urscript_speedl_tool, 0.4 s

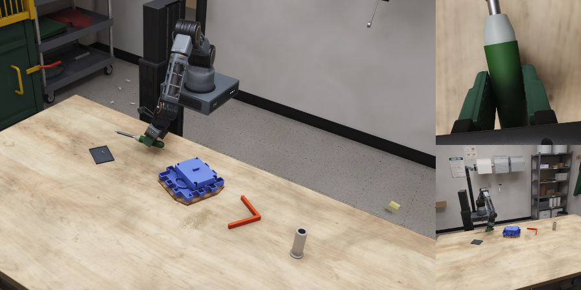R -203 1141 1729, -39 91 15, 36 0 93, 30. Base. Camera 1964, 4 55 83, 100 -8 0

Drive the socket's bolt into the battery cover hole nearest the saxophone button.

speedl(in_tool([0.062, -0.022, -0.207, -0.04, -0.06, 0.13]), a=5)
rq_move(255)
set_base([0.000, 0.000, 0.000])
